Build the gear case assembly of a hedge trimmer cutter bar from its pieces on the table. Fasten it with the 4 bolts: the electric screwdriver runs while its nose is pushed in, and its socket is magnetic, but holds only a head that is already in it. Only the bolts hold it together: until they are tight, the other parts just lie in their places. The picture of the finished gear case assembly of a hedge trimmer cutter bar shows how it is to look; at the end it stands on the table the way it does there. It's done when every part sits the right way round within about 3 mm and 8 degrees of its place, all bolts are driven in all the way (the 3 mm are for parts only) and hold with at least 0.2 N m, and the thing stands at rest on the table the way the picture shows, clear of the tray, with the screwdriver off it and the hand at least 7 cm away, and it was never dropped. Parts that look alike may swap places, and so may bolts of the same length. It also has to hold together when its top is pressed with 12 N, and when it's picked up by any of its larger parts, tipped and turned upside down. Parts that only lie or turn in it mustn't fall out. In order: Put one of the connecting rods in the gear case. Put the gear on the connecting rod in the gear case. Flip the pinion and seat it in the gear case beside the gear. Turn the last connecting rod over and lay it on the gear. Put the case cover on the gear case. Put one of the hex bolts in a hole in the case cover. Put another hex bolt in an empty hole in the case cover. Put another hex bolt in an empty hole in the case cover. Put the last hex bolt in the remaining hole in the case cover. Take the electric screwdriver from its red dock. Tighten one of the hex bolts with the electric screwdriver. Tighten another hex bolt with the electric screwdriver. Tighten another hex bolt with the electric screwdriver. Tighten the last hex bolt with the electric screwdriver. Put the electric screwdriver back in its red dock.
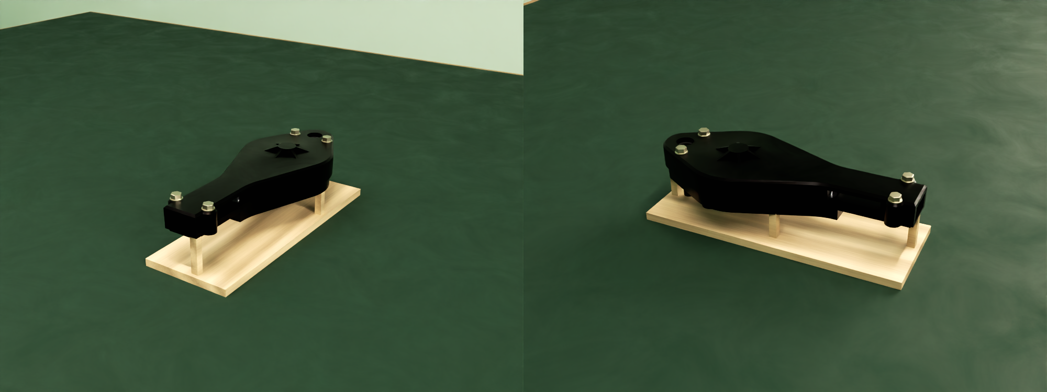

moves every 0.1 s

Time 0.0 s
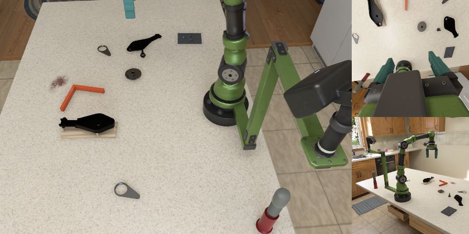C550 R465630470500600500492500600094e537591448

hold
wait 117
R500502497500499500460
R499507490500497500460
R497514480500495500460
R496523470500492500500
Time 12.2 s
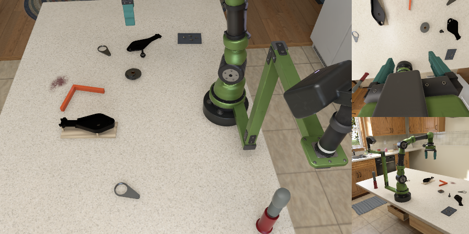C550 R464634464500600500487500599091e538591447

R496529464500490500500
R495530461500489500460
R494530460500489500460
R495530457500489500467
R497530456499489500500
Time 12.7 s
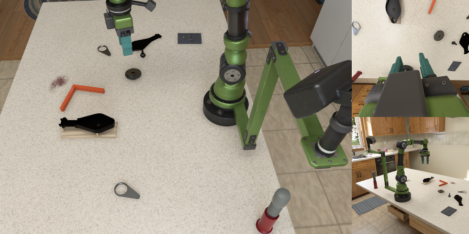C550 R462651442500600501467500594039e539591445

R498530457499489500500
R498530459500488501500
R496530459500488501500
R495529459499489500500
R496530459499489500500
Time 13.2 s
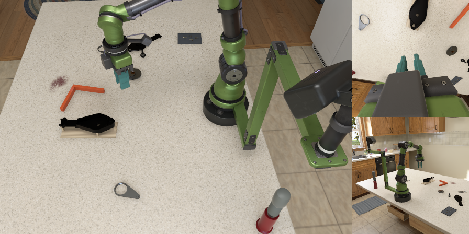C550 R459667419500600500447500585022e533592443

R496531459500489500500
R496531460500489500500
R495531461500489500500
R494531462499488501500
R494531462499488501500
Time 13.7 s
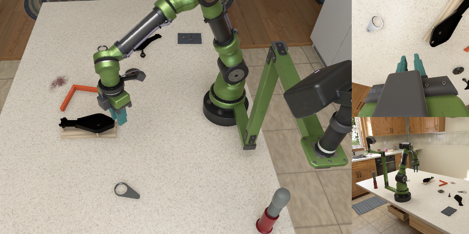C550 R457685398500600500430500571022e518597438

R495531460500489500500
R495531458500489500500
R494530458499489501500
R493530459499489501500
R493531459500489500500
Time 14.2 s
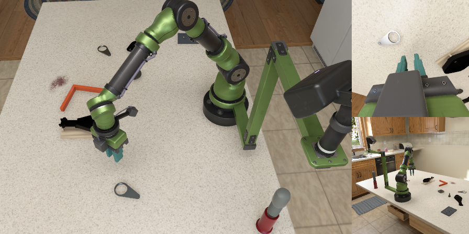C550 R454700377500600500418500557022e503607426

R494531459500489500500
R494528461499489501500
R495524466499491501500
R497517476500493500500
R498510486500496500500
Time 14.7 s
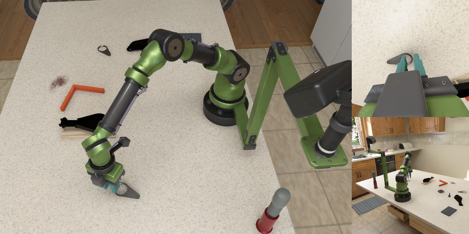C550 R452715358500600501409500541022e494622413

R498504494
R499501498
hold
hold
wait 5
R500500500500499500500
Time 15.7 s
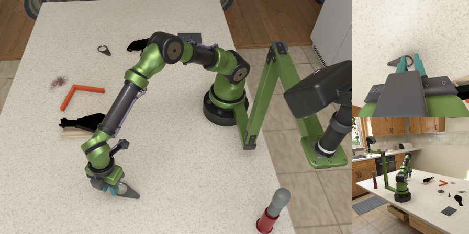C550 R451715357500600500409500540022e494623412

hold
hold
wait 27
R502502504500501500500
R504507510
R505510512500501500500
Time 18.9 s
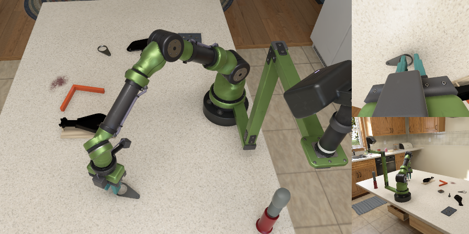C550 R452717359500600500409500541022e494622413

R505511511500502500500
R503509508
R502506504
R501504502
R501504501
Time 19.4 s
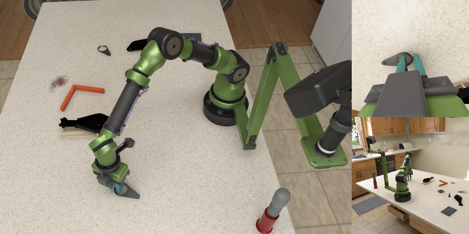C550 R454721362500600500409500542022e494622414

R500504500
R500504500
R500503500
hold
R500501500
hold
hold
R500501500500500500478
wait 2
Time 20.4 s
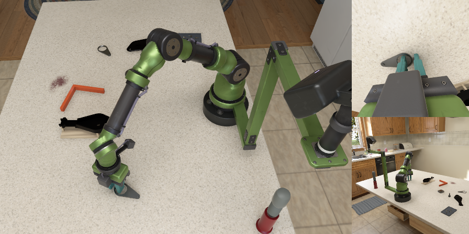C550 R454722362500600500409500542022e493622414

hold
hold
hold
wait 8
R501498500
R501494499
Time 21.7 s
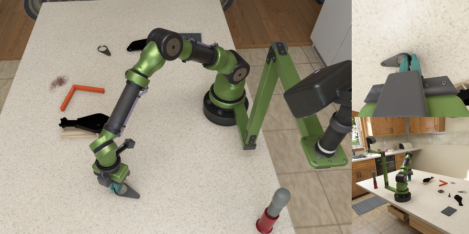C550 R454722362500600500409500542009e493622414

R500486499
R500478500
R500472502500503500500
R499470505500508500500
R497474511500516500500
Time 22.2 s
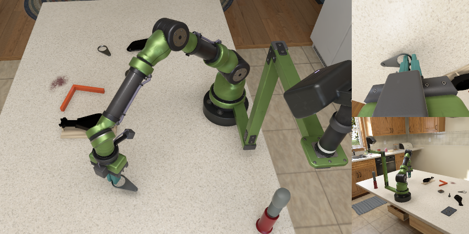C550 R454710363500600500412500547009e497616417

R494482518500525500500
R492488523500530500500
R491490523500531499500
R490491523500531499500
R490493524500531500500
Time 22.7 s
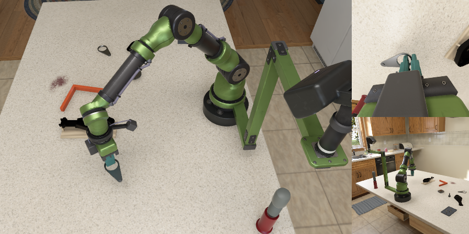C550 R449702376500600500453500588009e501611421

R491494524500531500500
R493495523500531500500
R493497523500531500500
R492499524500531500500e501496508
R492500524500531500500
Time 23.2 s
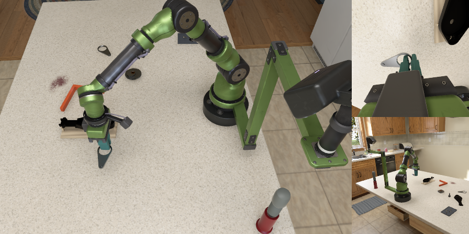C550 R445701389500600500511500599009e503608425

R491500523500531500500
R491500522500531500500
R492500523500531500500
R492501523500531500500
R491503524500531500500
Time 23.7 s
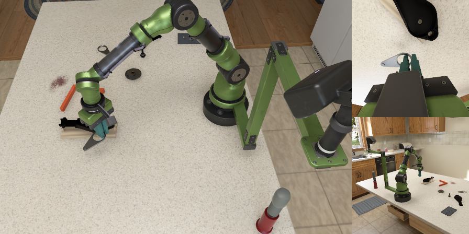C550 R440701401500600500564500577009e504607427

R491504523500531500500
R491504523500531500500
R491505522500531500500
R492507522500531500500
R493507521500528500500
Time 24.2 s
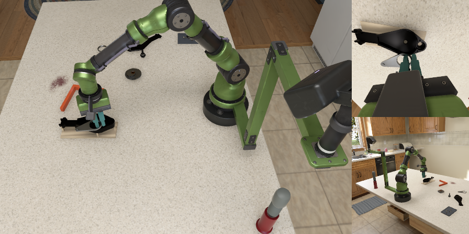C550 R436704414500600500596500528009e502608428

R494507519500525500500
R494506515501520501500
R496504510501514501500
R498502506500508500500
hold
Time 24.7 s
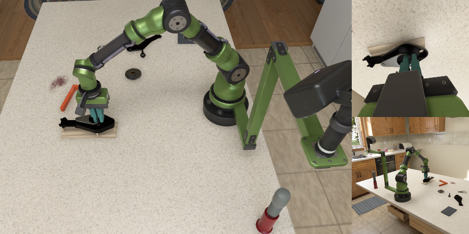C550 R434707420500600500600500500009e500609428

hold
hold
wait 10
R500502500
R499507500500501500500
R499511499
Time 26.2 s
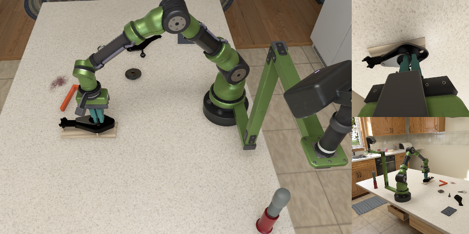C550 R434708420500600500600500500009e499610428

R499511500
R499508500
R500505500
R500504500
R500504501
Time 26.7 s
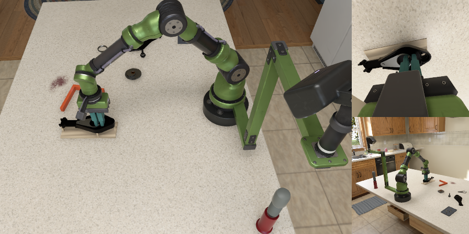C550 R433712420500600500600500500009e497612428

R500503501
hold
hold
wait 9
R500501500
R500502500
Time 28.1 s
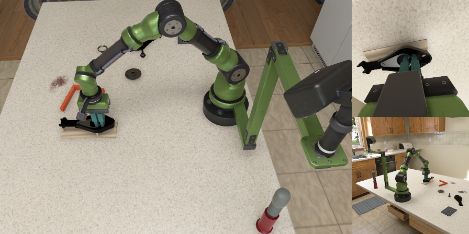C550 R433713420500600500600500500009e497612428

R500503501
R500504500
hold
R500500500
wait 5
R500500500500500500515
R500500500500500500506
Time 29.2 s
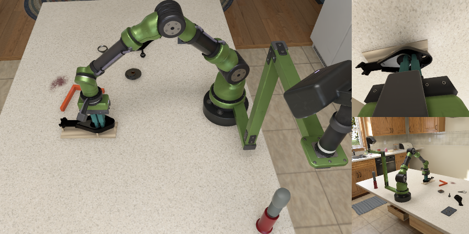C550 R433714420500600500600500500009e497612428

hold
hold
hold
hold
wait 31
R500498500
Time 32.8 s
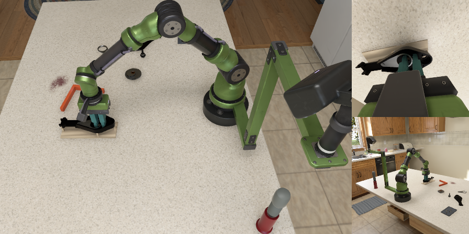C550 R433714420500600500600500500015e497612428

R500495499
R499489500
R499482501
R500479505500503500500
R503479513500506500500
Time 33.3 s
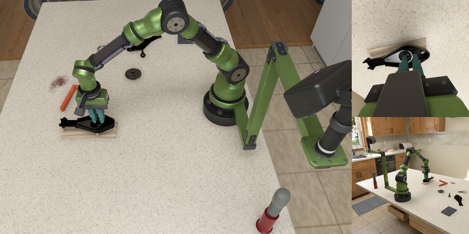C550 R433707421500600500600500498015e499610428

R507483525500511500500
R510490536500516500500
R512495543500520500540
R513496546500521500540
R514496547500521500540
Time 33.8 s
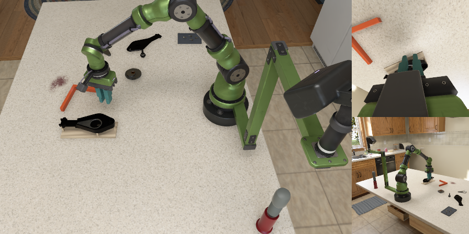C550 R438702438499600500596501472016e505604435

R515496547500520499540
R515498546500520499500
R514501546500521500500
R513503546501521500500
R512505546501520500500
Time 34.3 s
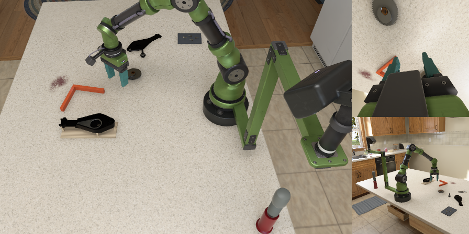C550 R446701463500600500578500437062e508602442

R512510545500520500500
R513515545500520500500
R512518541500518500500
R510518534500515500500
R507515526501511500500
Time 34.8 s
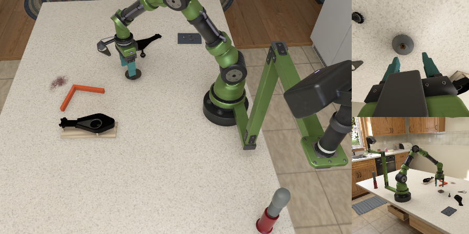C550 R453709488500600500548500412062e502605449

R505510518501508500500
R503505510500504500500
R501502504
R500500501500500500500
hold
hold
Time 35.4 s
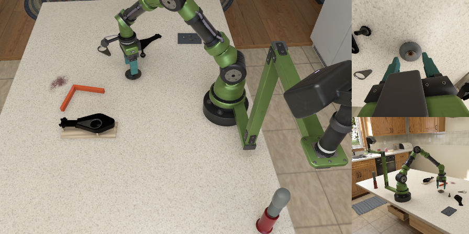C550 R455712493500600500542500409062e500607451

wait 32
R500501500500500500484
R499505500
R498510500500499500500
R498511500
R499510500
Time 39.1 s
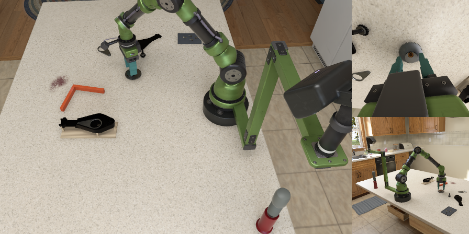C550 R454715493500600500542500409046e498609452

R500508499
R500505499
R500504500
R500504500
R501505500
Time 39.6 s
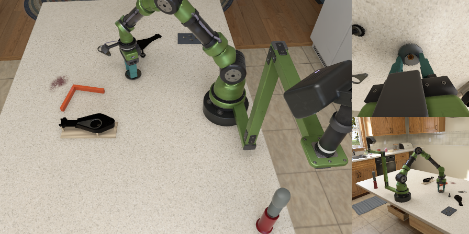C550 R454718493500600500542500409046e497610452

R501505500
hold
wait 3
R500501500500500500460
R500501500500500500460
R500501500500500500460
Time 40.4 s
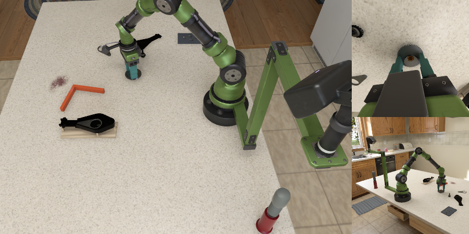C550 R454719493500600500542500409043e496611453

R500501500500500500460
R500501501500500500490
R500501501500500500490
R500501501501500500490
hold
hold
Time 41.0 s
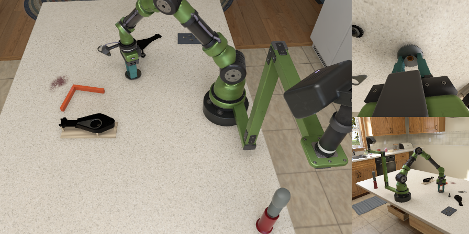C550 R454719493500600500542500409036e496611452

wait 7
R500498501
R500493501
R500483500
R500475499500499500500
R498471496500495500500
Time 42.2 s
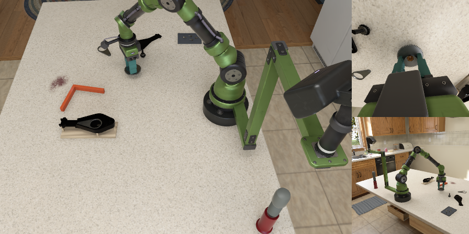C550 R454712493500600501544501410036e499608451

R496470491500490500500
R495477483500482500500
R493486477500474500500
R492492472500470500500
R491494470499469500500
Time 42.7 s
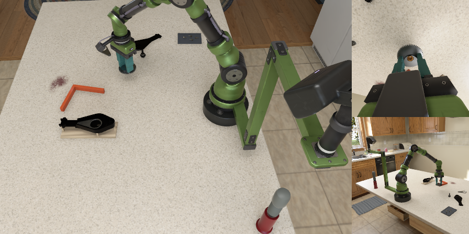C550 R451703481500600501577501436036e506603448

R491495469499468500500
R491496470500469500500
R491497470500469500500
R490498470500469500500
R490499469500469500500
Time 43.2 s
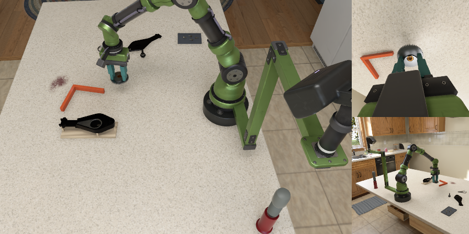C550 R445701465500600500600500491036e508601445

R490499469500469500500
R491499470500469500500
R491499471500469500500
R491499472500469500500
R492499472500469500500
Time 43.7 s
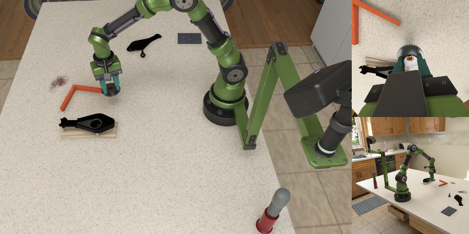C550 R440701449500600500588500548036e506602443

R492501470500469500500
R491503469500469500500
R491505470500469500500
R491505472500469500500
R491505473500469500500
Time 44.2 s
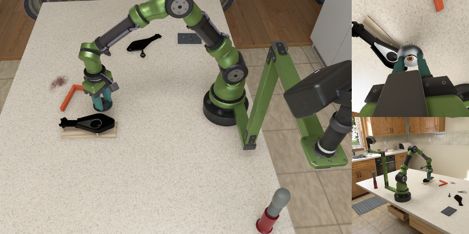C550 R436703433500600501546500589036e502605440

R491503474499470500500
R492503475500473500500
R493503477500476500500
R496502482500482500500
R498501488500489500500
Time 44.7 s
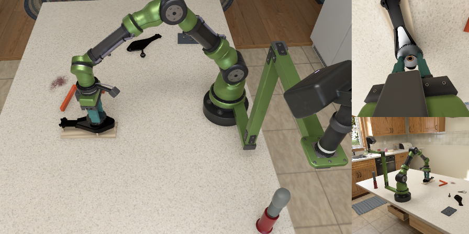C550 R432705422500600500506500600036e498609437

R499500494500494501500
R499500498
hold
hold
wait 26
R501501500
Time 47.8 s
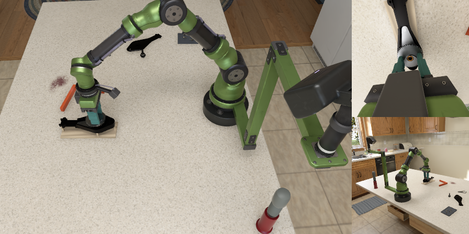C550 R432706420499600500501500600036e497609437

R502505500500499499500
R501506500e497502504
R500503500
R500501500
R500502500
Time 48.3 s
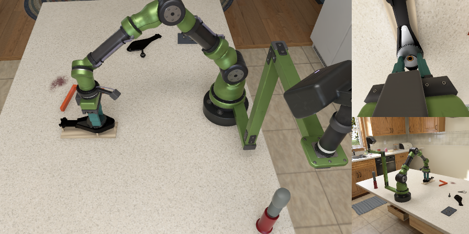C550 R432708420500600500500500600036e496610438

hold
hold
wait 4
R501499500
R501499499
hold
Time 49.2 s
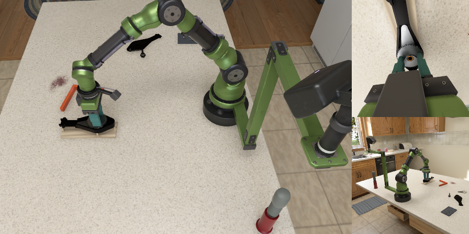C550 R432708420500600500500500600036e496610438

hold
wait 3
R500502501
R500504501
R501504500
R501504499
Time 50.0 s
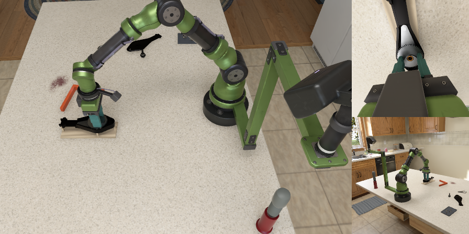C550 R433710420500600500500500600036e496611438

R500505499
R499505499
R500505499
R500503500
hold
R500499500
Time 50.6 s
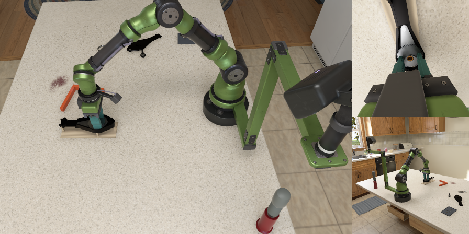C550 R432711420500600500500500600036e495612438

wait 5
R500500499500500500514
R500500499500500500504
hold
hold
hold
hold
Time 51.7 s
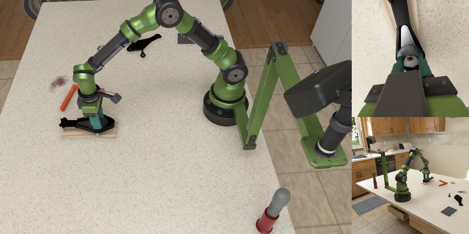C550 R432711420500600500500500600040e495612437

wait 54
R500498500
R500495500
R500489501
R500481503500501501500
R502480512500506502500
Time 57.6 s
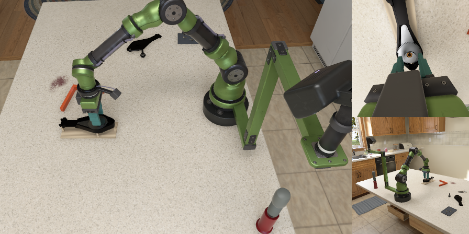C550 R433705421499600500501500600040e497610438

R506487526501513505500
R508492537501519507500
R510493544502524509500
R512494550503527509500
R513495552504527509500
